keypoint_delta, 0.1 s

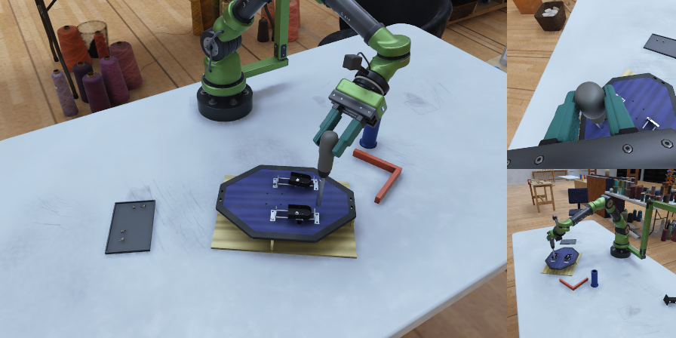R 140 529 635, -58 57 -59, -72 -2 69, 34. Camera 768, -1 68 73, 100 1 0

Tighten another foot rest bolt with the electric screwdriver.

R505492536492499506506499492
